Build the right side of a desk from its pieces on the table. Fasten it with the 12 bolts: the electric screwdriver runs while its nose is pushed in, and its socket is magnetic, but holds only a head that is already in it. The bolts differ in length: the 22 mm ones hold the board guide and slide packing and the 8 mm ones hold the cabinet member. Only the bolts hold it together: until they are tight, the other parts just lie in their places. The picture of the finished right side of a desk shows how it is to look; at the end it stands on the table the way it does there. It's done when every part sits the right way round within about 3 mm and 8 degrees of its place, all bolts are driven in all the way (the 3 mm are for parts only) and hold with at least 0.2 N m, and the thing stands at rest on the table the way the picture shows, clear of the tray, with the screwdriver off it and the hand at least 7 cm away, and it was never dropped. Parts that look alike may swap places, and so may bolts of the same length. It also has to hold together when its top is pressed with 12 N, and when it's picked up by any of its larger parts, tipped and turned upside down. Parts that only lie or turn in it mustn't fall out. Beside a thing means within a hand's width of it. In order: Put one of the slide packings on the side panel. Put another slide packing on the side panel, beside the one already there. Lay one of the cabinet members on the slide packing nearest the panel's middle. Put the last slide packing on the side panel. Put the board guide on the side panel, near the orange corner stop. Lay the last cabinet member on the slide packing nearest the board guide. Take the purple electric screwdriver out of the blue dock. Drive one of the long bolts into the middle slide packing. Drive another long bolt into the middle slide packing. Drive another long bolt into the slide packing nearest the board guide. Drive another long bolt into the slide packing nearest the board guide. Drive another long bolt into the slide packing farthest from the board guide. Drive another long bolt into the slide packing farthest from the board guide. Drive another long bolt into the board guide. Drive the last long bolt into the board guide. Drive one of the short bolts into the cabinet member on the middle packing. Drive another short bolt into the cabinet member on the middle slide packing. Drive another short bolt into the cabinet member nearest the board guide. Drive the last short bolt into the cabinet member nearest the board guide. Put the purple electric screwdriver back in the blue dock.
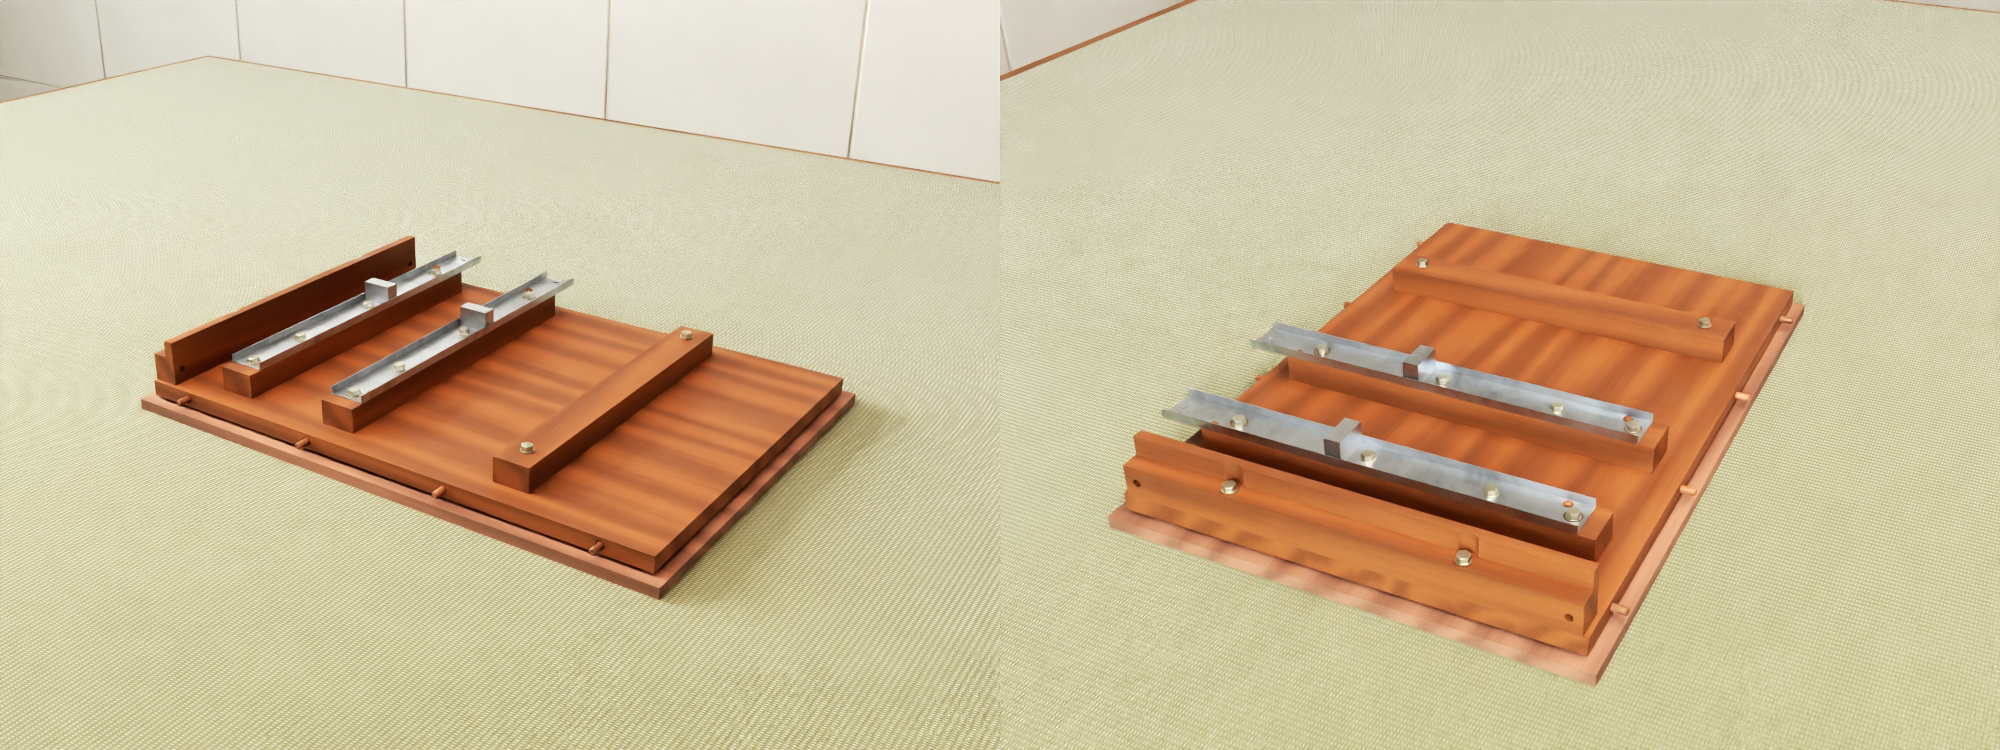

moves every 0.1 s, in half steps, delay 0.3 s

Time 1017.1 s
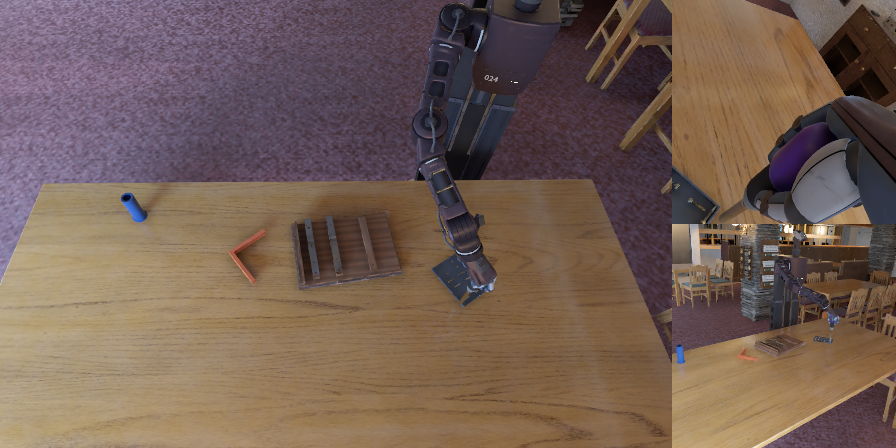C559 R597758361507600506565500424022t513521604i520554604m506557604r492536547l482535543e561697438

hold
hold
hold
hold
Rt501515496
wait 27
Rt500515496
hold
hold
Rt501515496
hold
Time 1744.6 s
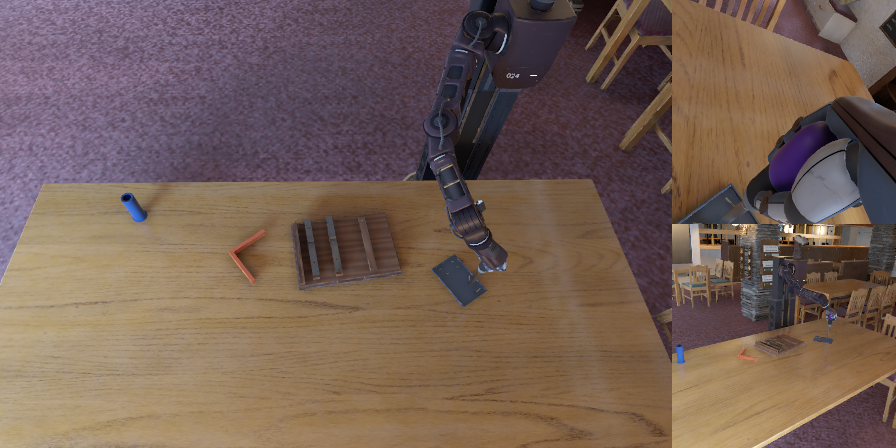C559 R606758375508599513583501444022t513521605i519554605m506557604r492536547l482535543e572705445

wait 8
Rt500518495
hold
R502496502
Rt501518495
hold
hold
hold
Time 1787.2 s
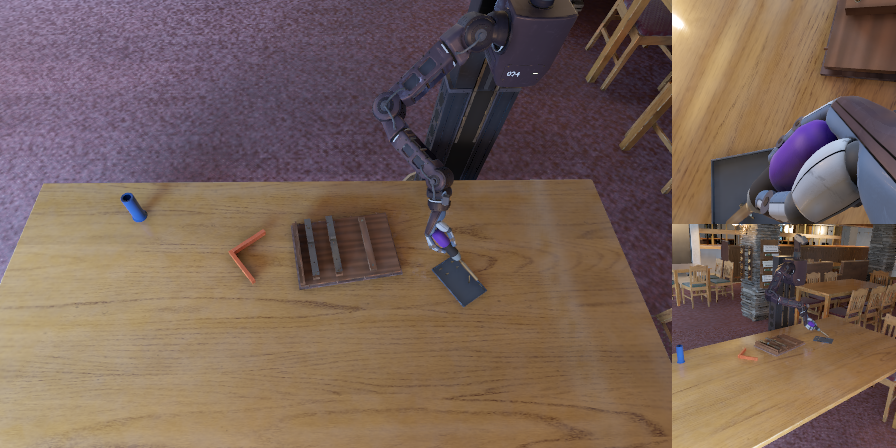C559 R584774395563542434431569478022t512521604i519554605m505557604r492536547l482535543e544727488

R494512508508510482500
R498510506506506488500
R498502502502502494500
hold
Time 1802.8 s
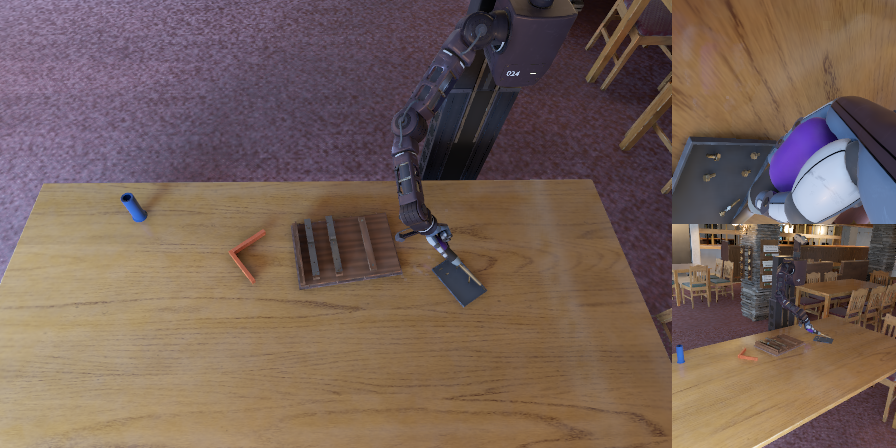C559 R586784395556555439530556577021t512521604i519554605m506557604r492536547l482535543e558723465

R508498498
hold
hold
hold
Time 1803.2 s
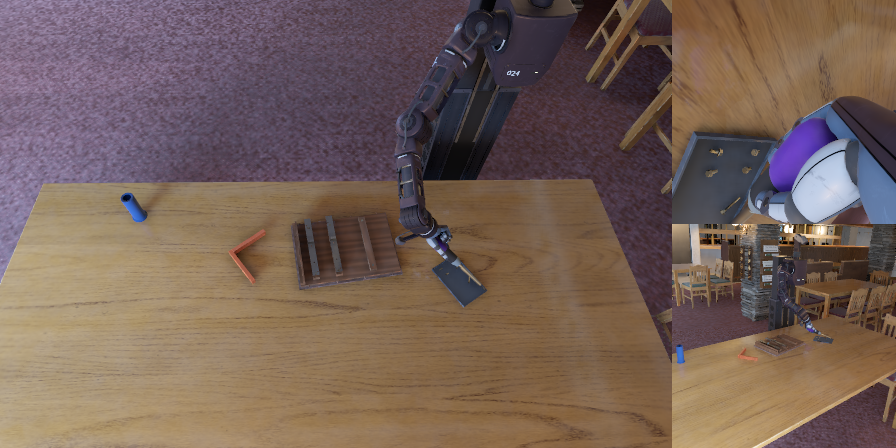C559 R586784395557557440529554579021t513521604i519554605m506557604r492536547l482535543e559723464

R506500500
R504498500
R500496502e490494500
R496492504
R492490506
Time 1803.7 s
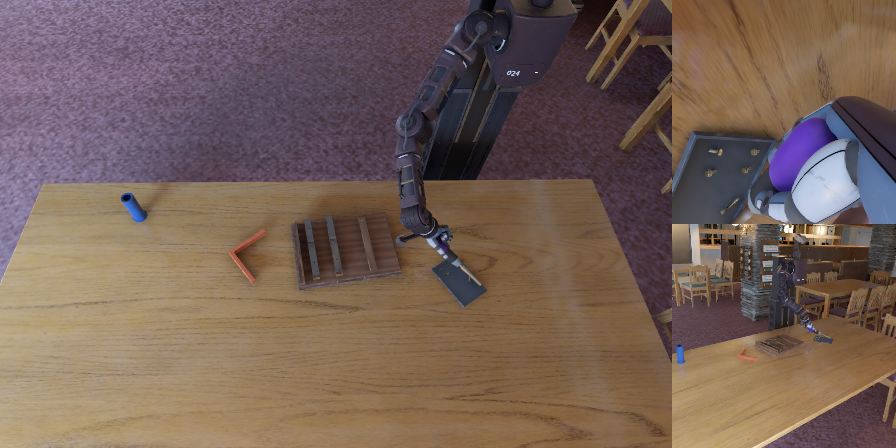C559 R586783395557557441528554579021t513521604i519554605m506557604r492536547l482535543e559723464

R490486510e478488508
R490482514
R494480516t501517495i500494498e472484512
R498482516
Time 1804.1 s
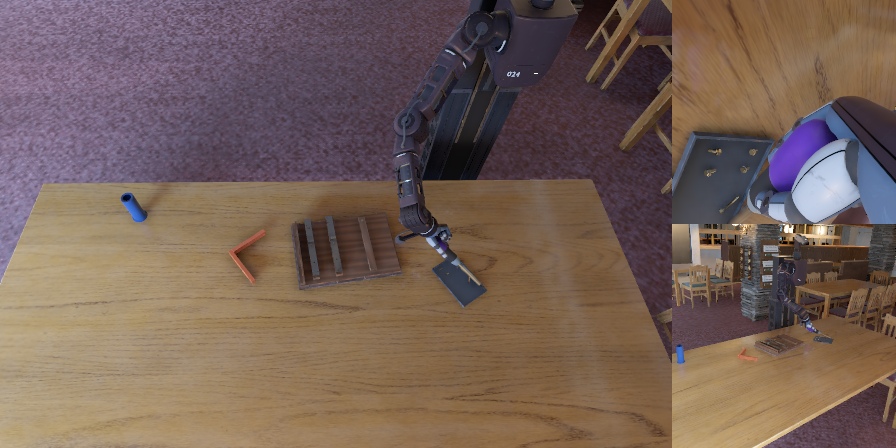C559 R584782395557557441528554579022t513521604i519554605m506557604r492536547l482535543e556721465

R502486510
R504494506500500498500e492492502
Rt500517495
hold
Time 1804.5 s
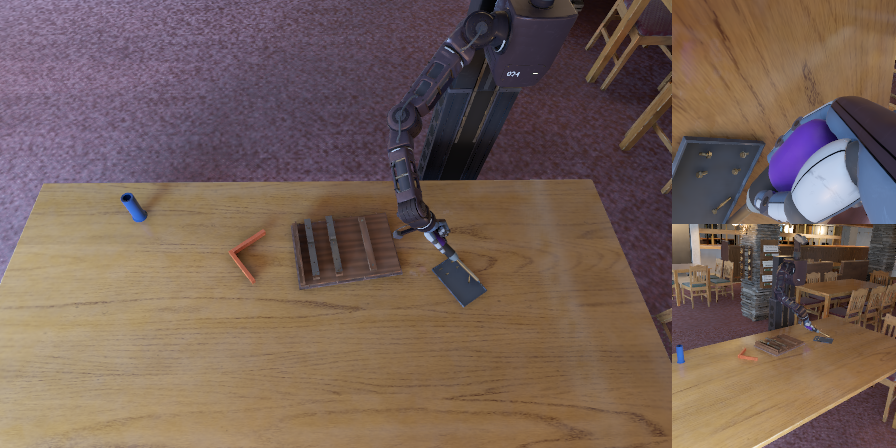C559 R584779398557557441528554579021t513521604i520554605m506557604r492536547l482535543e551719467

hold
hold
R502496502
hold
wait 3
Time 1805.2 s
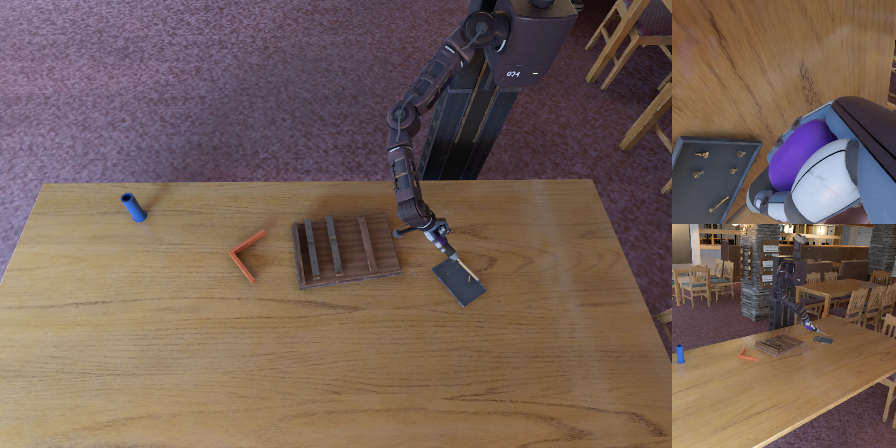C559 R584779398557557441529554579021t513521604i520554605m506557604r492536547l482535543e551718467

hold
hold
hold
hold
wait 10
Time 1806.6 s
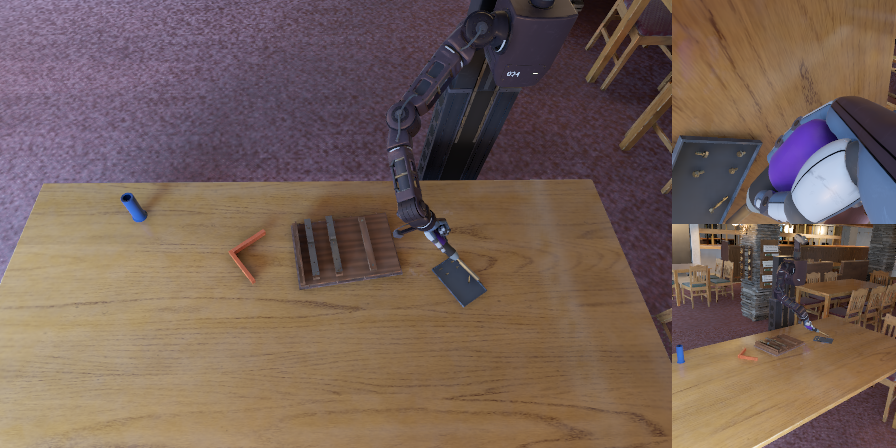C559 R584779398557557441529554579021t513521604i520554605m506557604r492536547l482535543e551718467

hold
hold
hold
hold
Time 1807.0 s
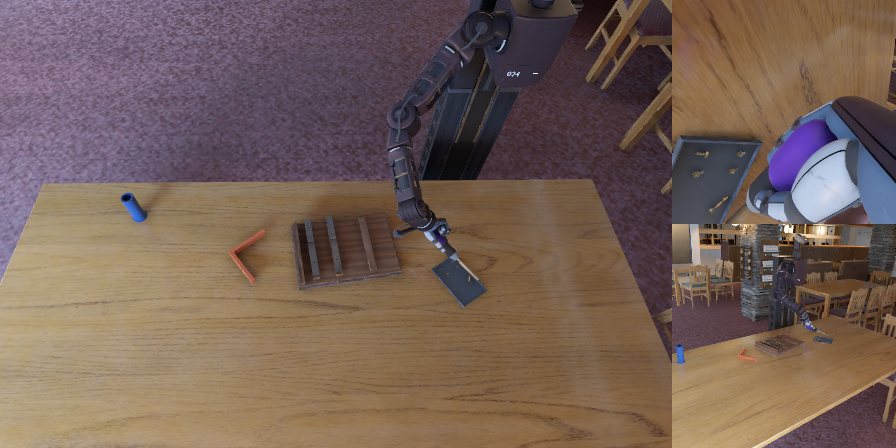C559 R584779398557557441529554579021t513521604i520554605m506557604r492536547l482535543e551718467

hold
hold
hold
hold
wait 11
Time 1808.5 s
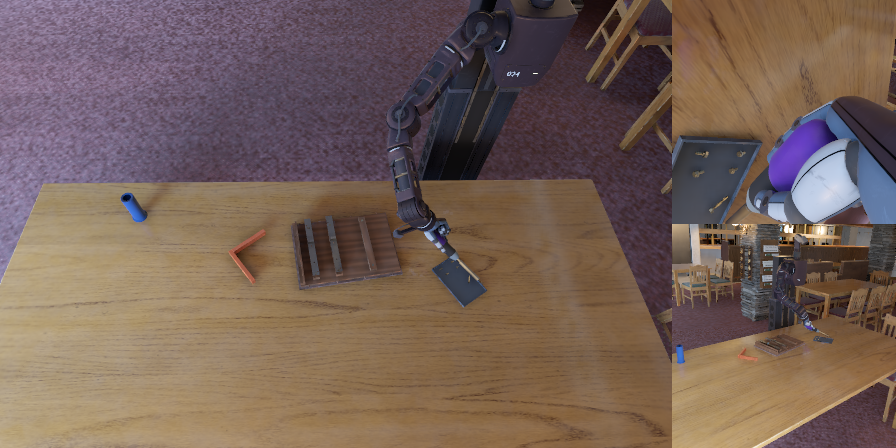C559 R584779398557557441529554579021t513521604i520554605m506557604r492536547l482535543e551718467

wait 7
Rt501517495
hold
hold
Rt500517495
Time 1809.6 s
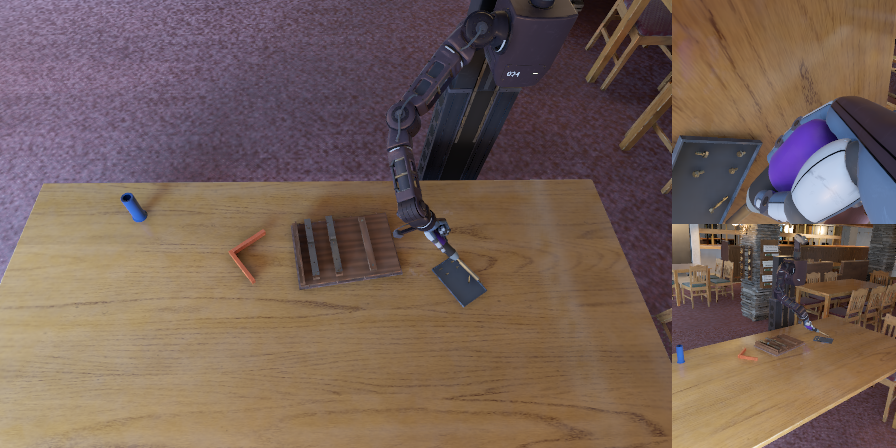C559 R584779398557557441529554579021t513521604i520554605m506557604r492536547l482535543e551718467

hold
hold
hold
hold
hold
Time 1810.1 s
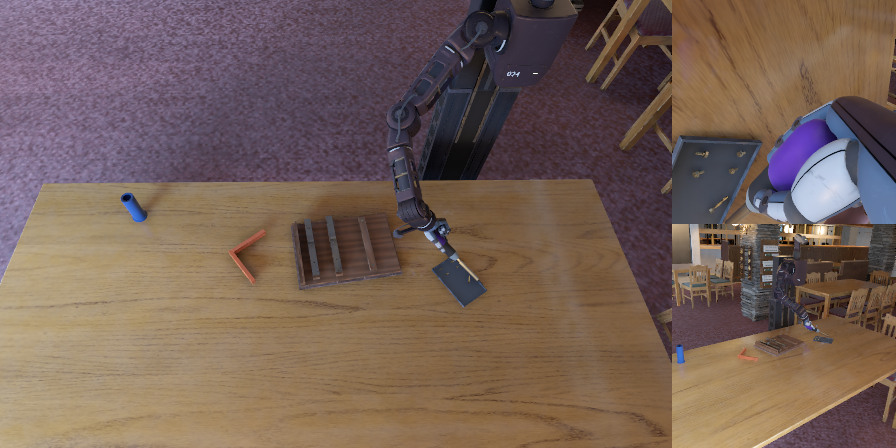C559 R584779398557557441529554579021t514521604i520554605m506557604r492536547l482535543e551718467

hold
hold
Rt499517495
hold
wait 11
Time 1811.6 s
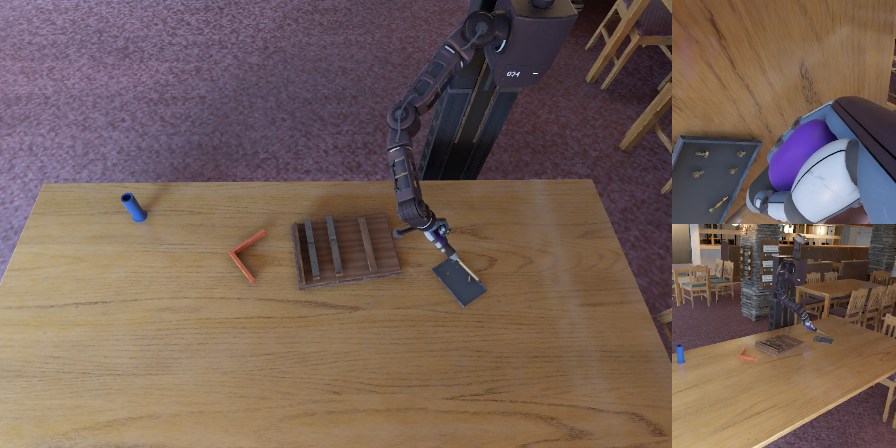C559 R584779398557557441529554579021t513521604i520554605m506557604r492536547l482535543e551718467

hold
hold
Ri498494498
hold
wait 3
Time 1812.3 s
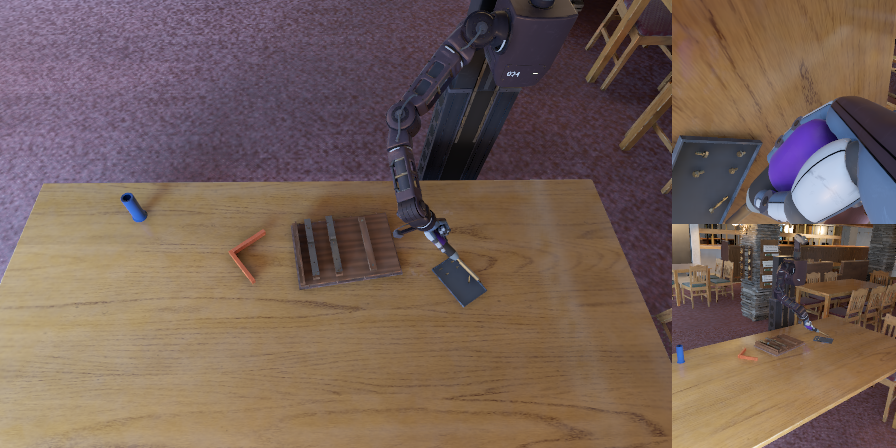C559 R584779398557557441529554579022t513521604i519554605m506557604r492536547l482535543e551718467

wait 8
Ri500494498
hold
hold
hold
hold
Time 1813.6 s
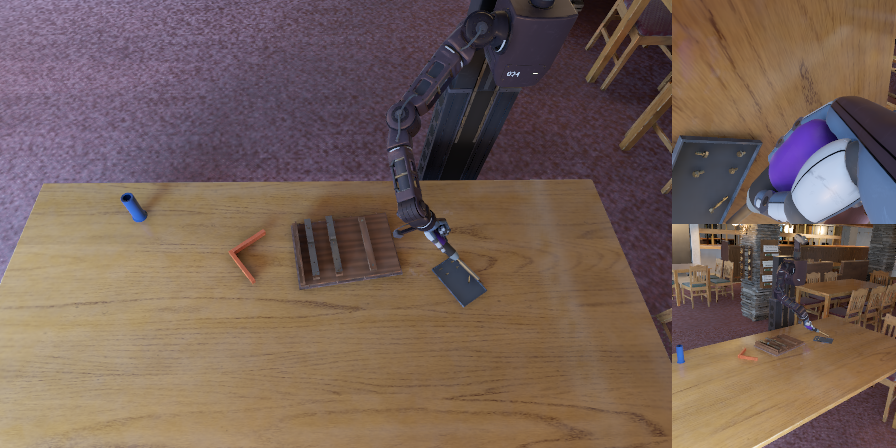C559 R584779398557557441529554579021t513521604i520554605m506557604r492536547l482535543e551718467

hold
hold
hold
hold
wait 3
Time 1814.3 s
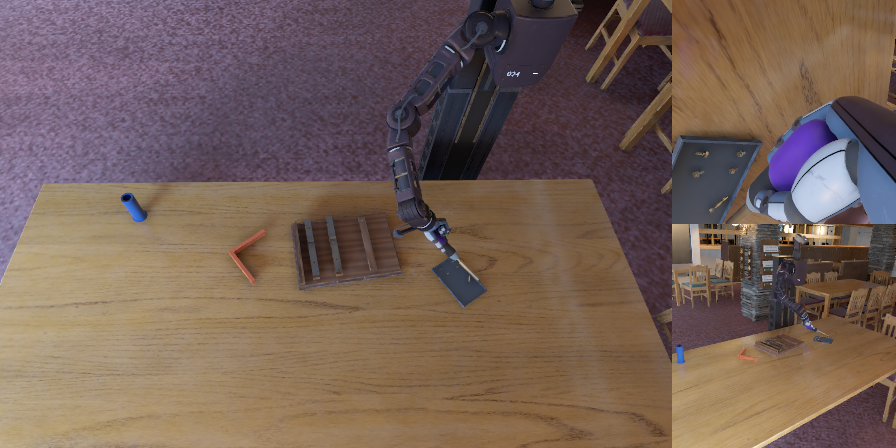C559 R584779398557557441529554579021t513521604i520554605m506557604r492536547l482535543e551718467

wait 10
Re504510504
hold
R500496502498498502500e504514506
R500494502496498504500
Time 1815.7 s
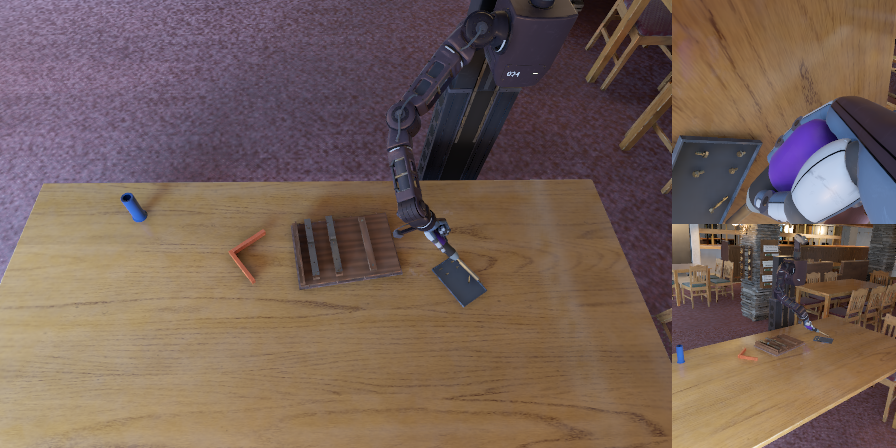C559 R584779398557557441529554579021t513521604i520554605m506557604r492536547l482535543e551718467

R502492502492494508500
R502490502486490514500
R504486500482486520500
R506482502480486524500
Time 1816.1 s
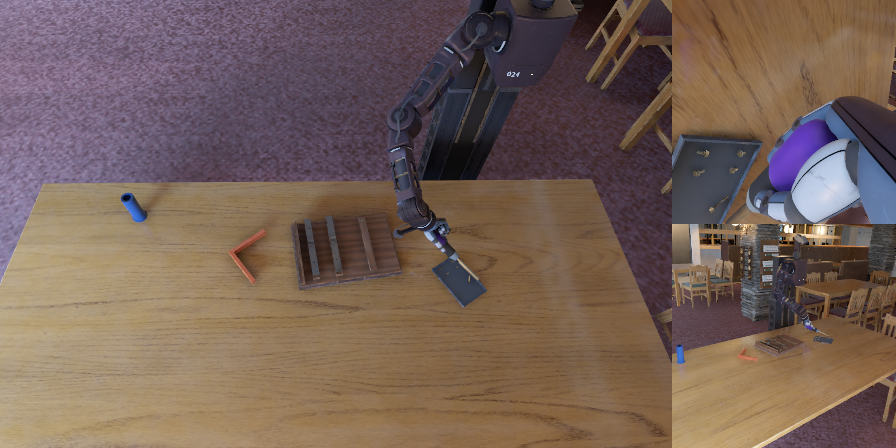C559 R584779398557557440526556579021t513521604i520554605m506557604r492536547l482535543e551720468

R506482500480484524500
R504482500480484524500
R506484500480484522500e498514514
R506484502478484524500e506528520
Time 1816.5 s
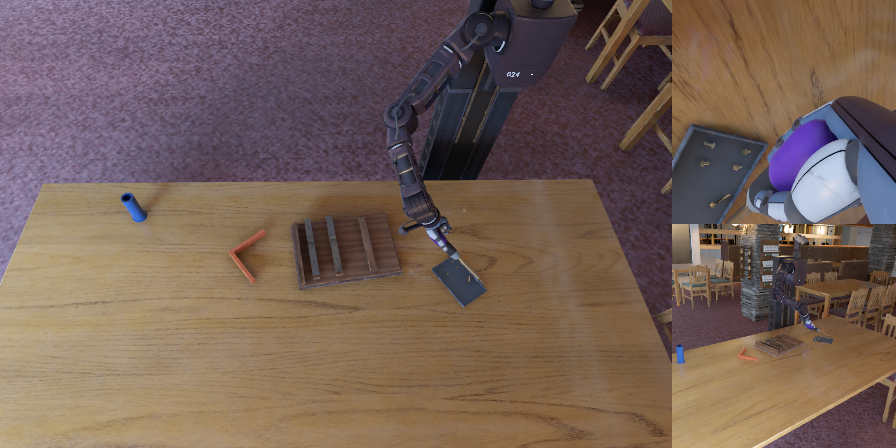C559 R584777398554558439512567573021t513521604i520554605m506557604r492536547l482535543e548718470

R506482502478482526500
R502480500476480526500
R504482498478478526500
R504482498478478526500
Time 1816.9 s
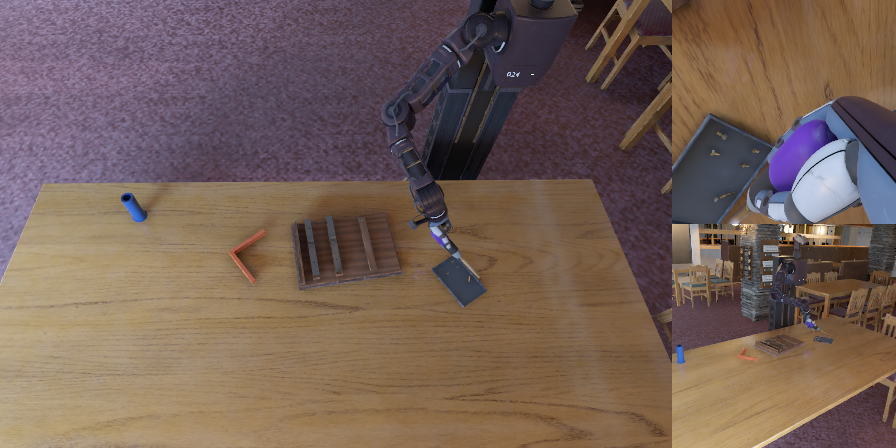C559 R584774397552558437492577564021t513521604i520554605m506557604r492536547l482535543e548721473

R506480498478478526500
R506482500476478526500
R506482500478478526500
R506482500478478526500
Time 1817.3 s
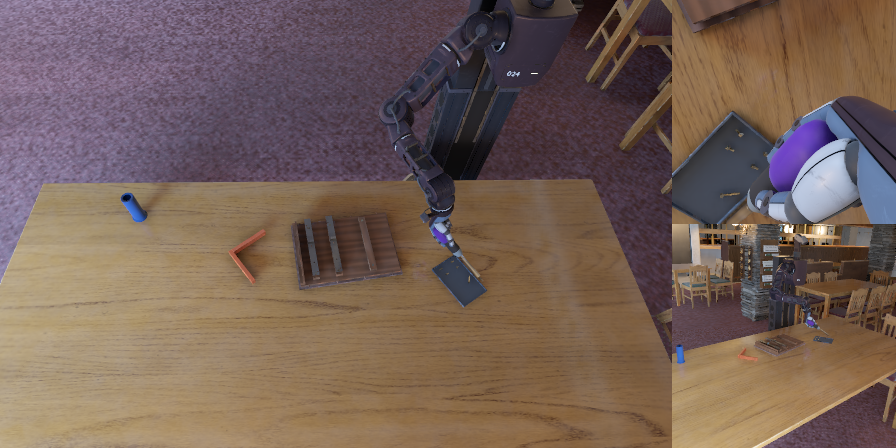C559 R585771396551558436469582549021t513521604i520554604m506557604r492536547l482535543e546719474

R506484500480478524500t501517496
R508484498480476524500
R508484498480476524500
R508480496480474526500t502517495
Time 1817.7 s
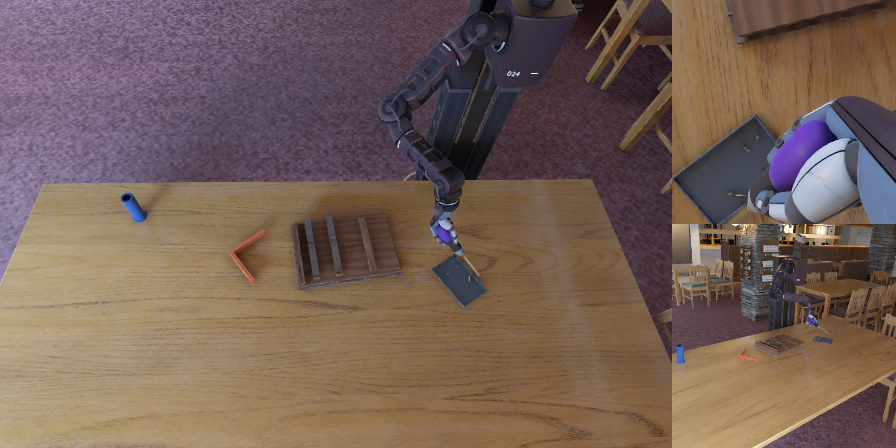C559 R585767396550557435448580530021t512522604i520554604m506557604r492536547l482535543e545718475

R506480498480474526500
R506482498480474524500
R508484500480474524500
R508484500480472524500
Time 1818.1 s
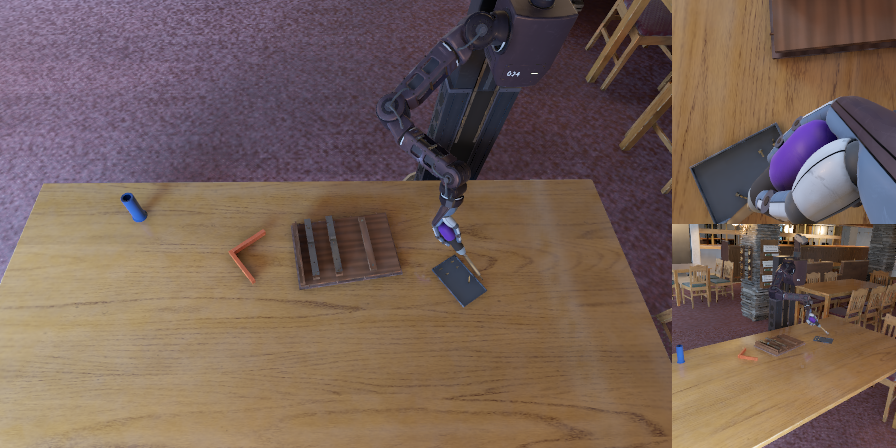C559 R587764395551557436432572510021t512522605i520554604m506557604r492536547l482535543e544717475

R508482498480472524500
R506484498482472522500
R506486500482474522500
R506484500482474522500
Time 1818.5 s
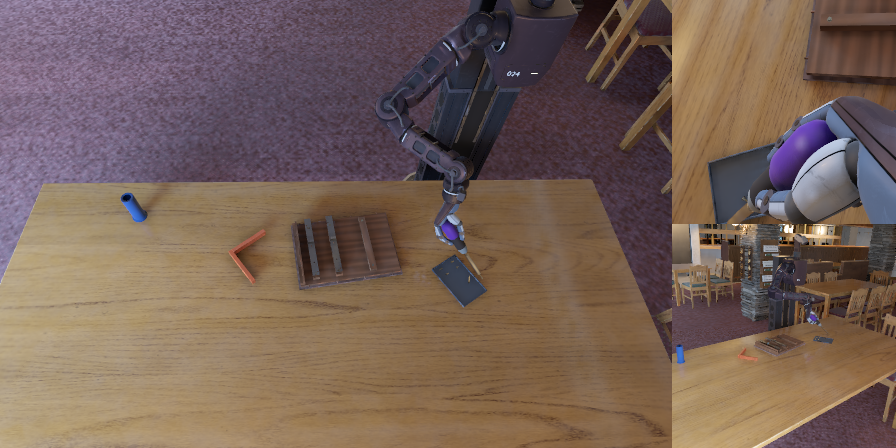C559 R588761394553558438421560488021t513522605i520554604m506557604r492536547l482535543e543717476

R506484500482472522500
R508482496484472522500
R508484496484470522500t502517495
R508484496484470522500
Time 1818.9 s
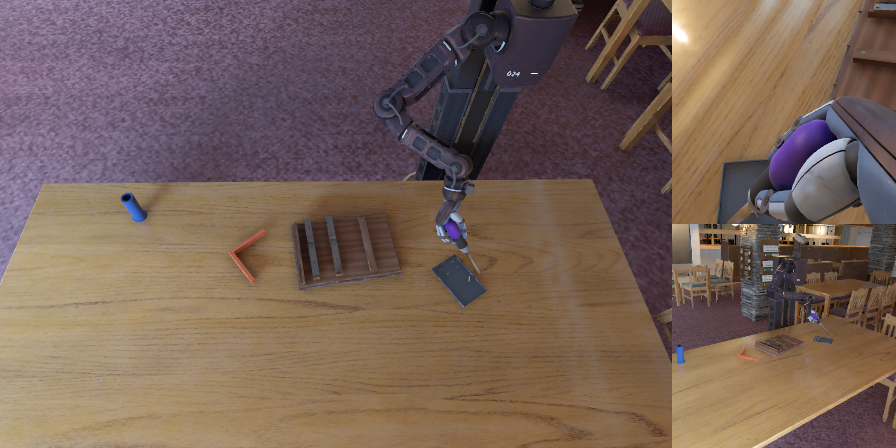C559 R589759394555559441417544466021t513522605i520554604m506557604r492536547l482535543e541716478

R508486500482470522500
R508484500482470522500
R508484500484468522500
R506484496486468520500
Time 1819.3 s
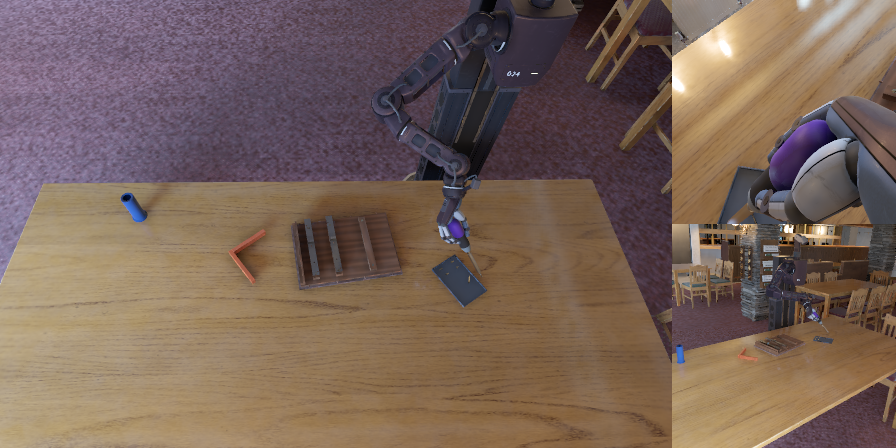C559 R590756393558562446420527446021t513522605i520554604m506557604r492536547l482535543e540714479

R508484496488470520500t502517495
R510480496490472522500
R514476494492472524500e494474486
R518470490496472526500
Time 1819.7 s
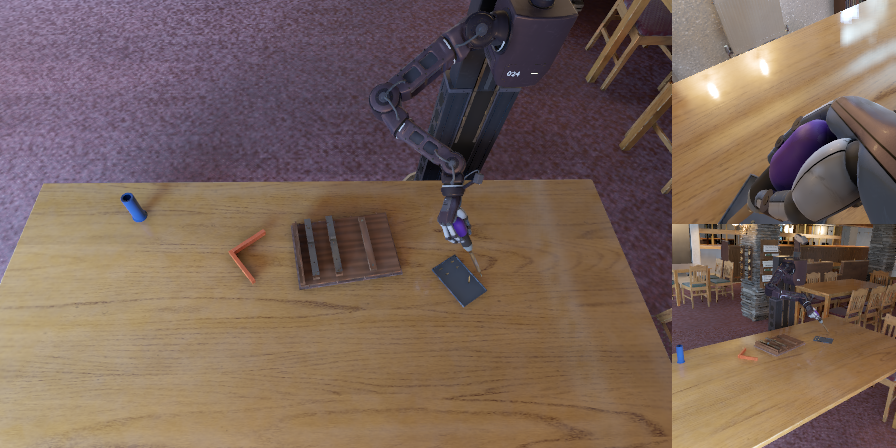C559 R591753392559566453433508426021t513522605i520554604m506557604r492536547l482535543e538712480

R522466488500472528500
R524464486504472530500
R526464484506472530500
R528464482508474530500
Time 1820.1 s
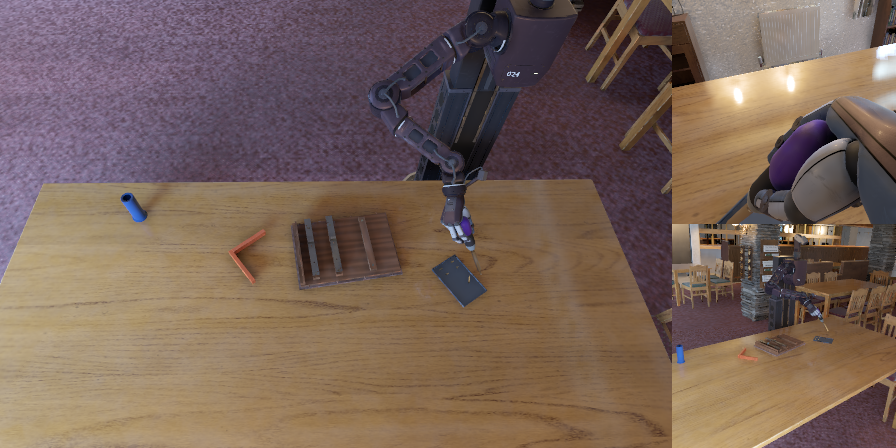C559 R594749390556573460446496416021t513522605i520554604m506557604r492536547l482535543e537707476

R528464484508474528500
R528468482510472528500
R530470484510472528500
R528472482512472526500
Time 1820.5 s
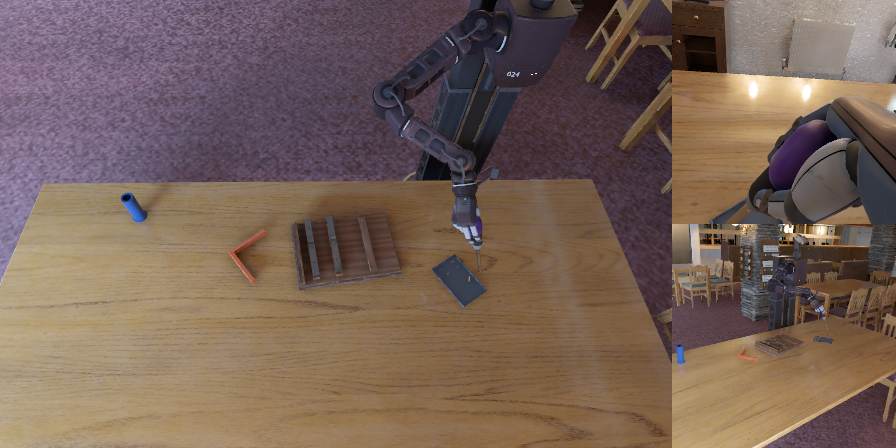C559 R599743387546585473464491407021t514522605i520554604m506557604r492536547l482535543e540701468

R528474484512472524500
R526476484512474522500
R526478488510478520500
R518484492508484514500t500517495
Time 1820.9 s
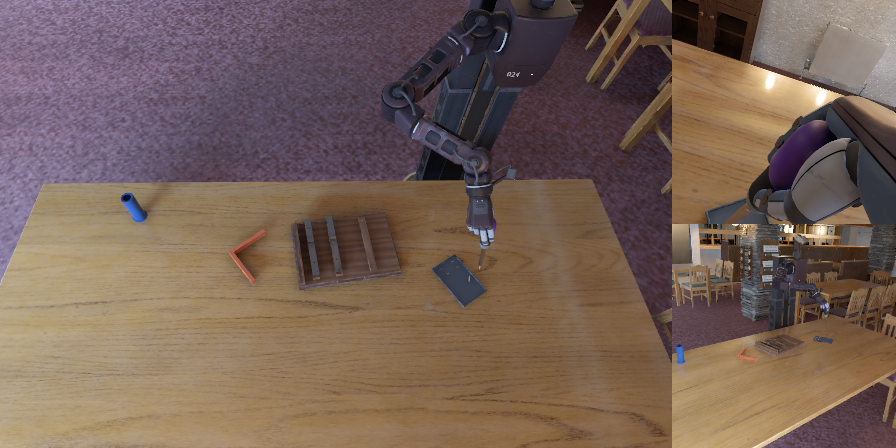C559 R603739384533593488483493402021t514521605i520554604m506557604r492536547l482535543e546696460

R512488494506488510500
hold
hold
hold
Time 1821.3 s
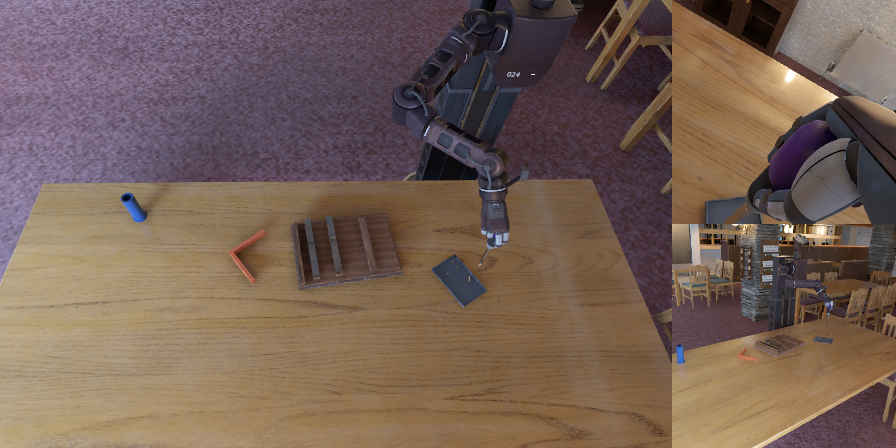C559 R607736381523597499498499400021t514521605i520554604m506557604r492536547l482535543e551692455

hold
hold
hold
hold
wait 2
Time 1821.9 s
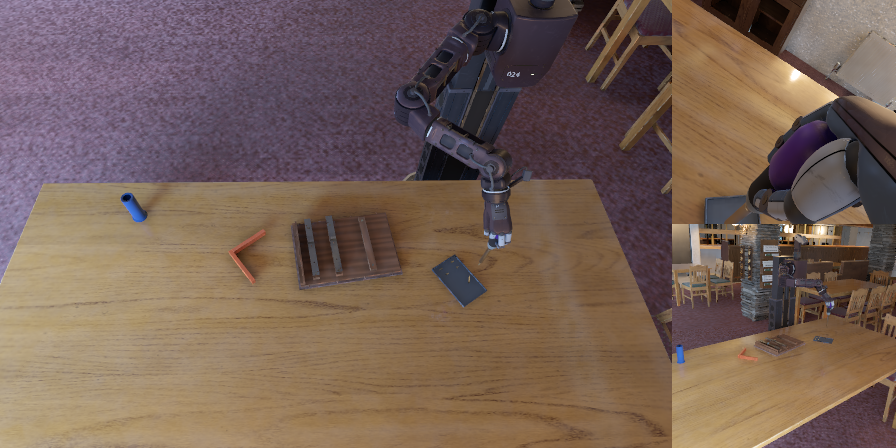C559 R607735381522598500499500400021t514521605i520554604m506557604r492536547l482535543e551692455

hold
hold
Rt499517495
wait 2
Rt500517495
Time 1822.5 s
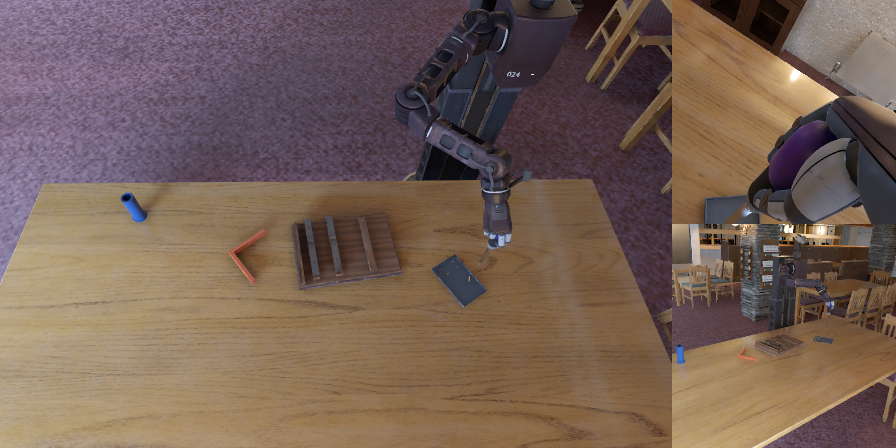C559 R607735381522598500499500400021t514522605i520554604m506557604r492536547l482535543e551692455

B500495500
B499486500
B499475500
R492498504t501517495 B498466500
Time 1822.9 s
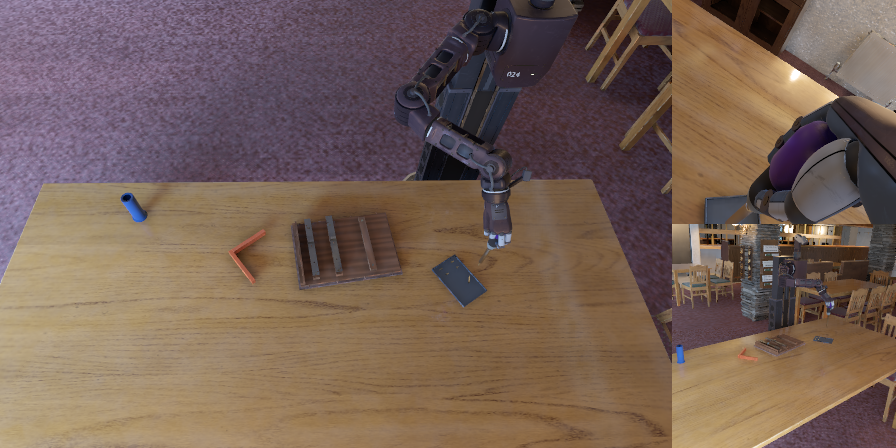C559 R607735381522598500499500400021t513522605i520554604m506557604r492536547l482535543e550692455

B498457500
B497451500
B497445500
B497442500
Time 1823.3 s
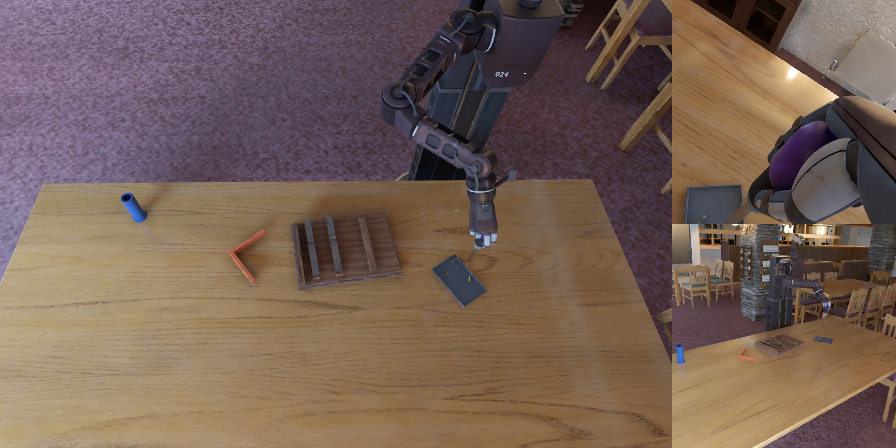C559 R593736381522598500499500400021t513522605i520554604m506557604r492536547l482535543e537692455

B497441500
B497441500
B497442500
B498447500
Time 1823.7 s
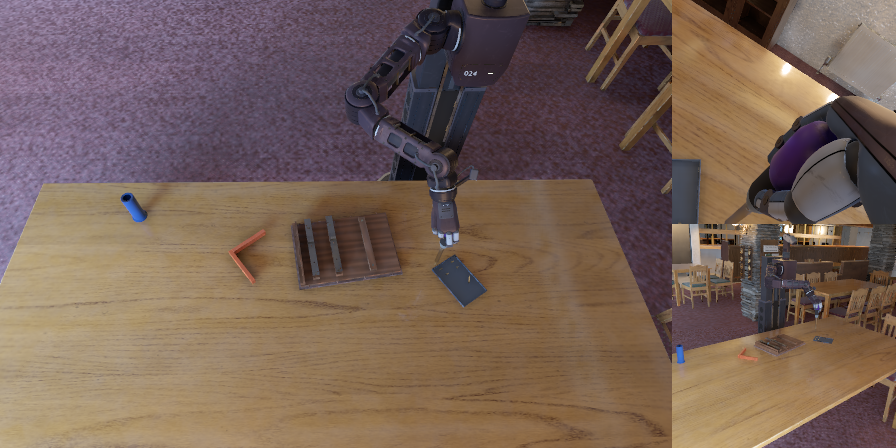C559 R569736382522598500499500400021t513522605i520554604m506557604r492536547l482535543e513692455

B498452500
B498460500
B498469500
B499479500
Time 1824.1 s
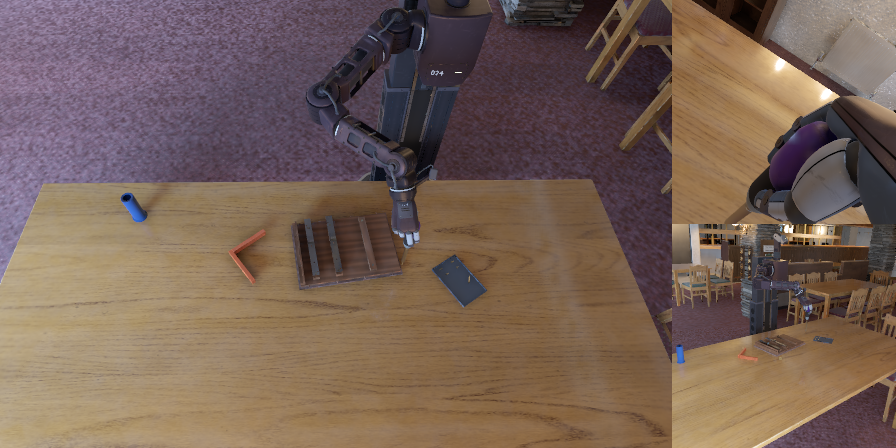C559 R546736382522598500499500400021t513522605i520554604m506557604r492536547l482535543e490692455

B499489500
hold
hold
hold
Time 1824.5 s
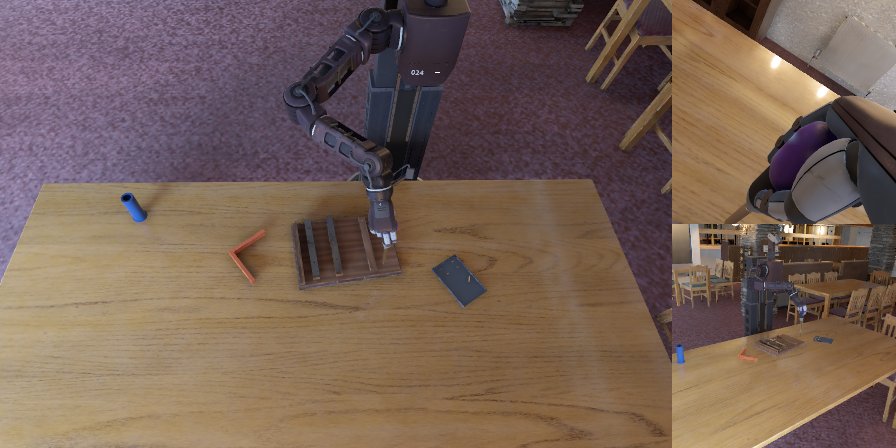C559 R536735382522598500499500400021t513522605i520554604m506557604r492536547l482535543e481692455

hold
hold
hold
hold
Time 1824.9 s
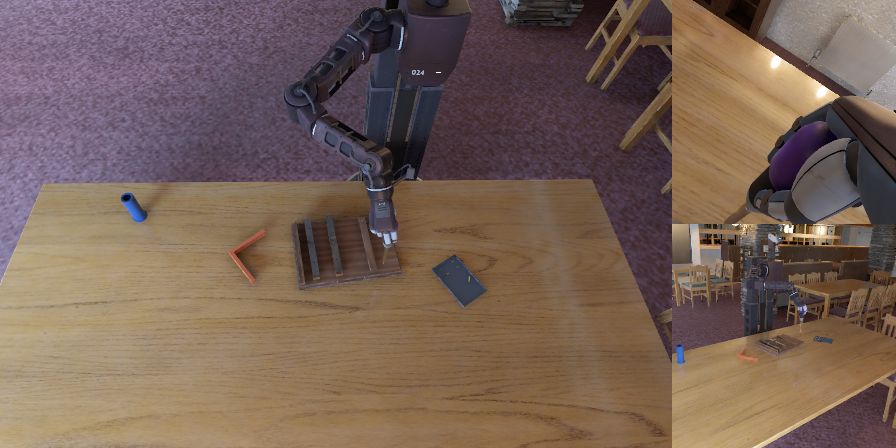C559 R537735382522598500499500400021t513522605i520554604m506557604r492536547l482535543e480692456

hold
hold
hold
hold
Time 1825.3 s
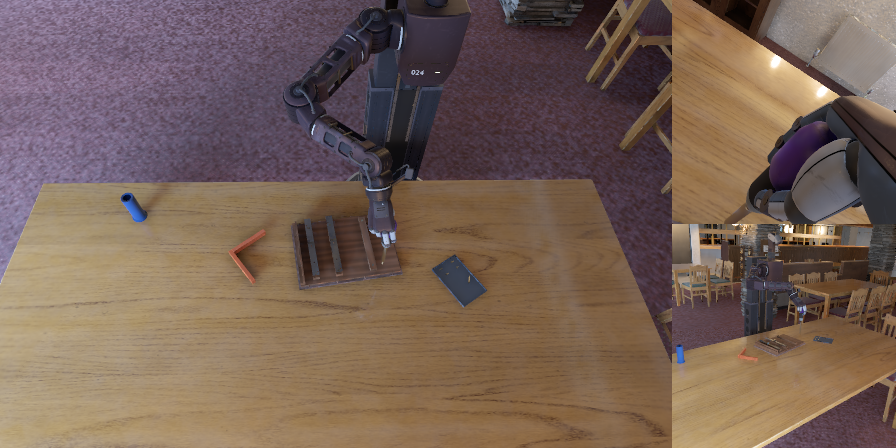C559 R537736382522598500499500400021t513522605i520554604m506557604r492536547l482535543e480692456

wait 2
R500496504
R492496508500498500500
R478498514500494500500
R456498523500490500500
R436498531500488500500
R421498539500486500500
